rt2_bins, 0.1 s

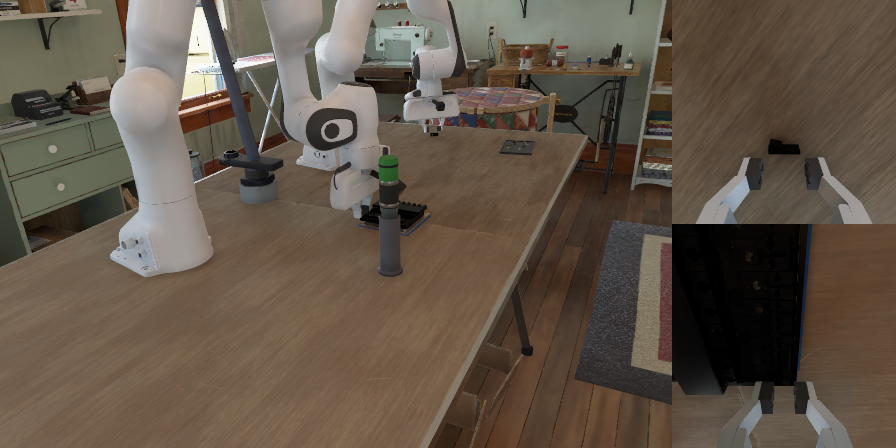R 339 -55 795, 0 0 -100, -6 -100 0, 17. L 207 765 786, 20 -24 -95, -76 -65 0, 36. Camera 875 -1063 1251, -47 79 -39, 87 49 -6

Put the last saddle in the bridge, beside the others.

0 128 128 133 128 128 128 201 128 128 127 128 128 128 141
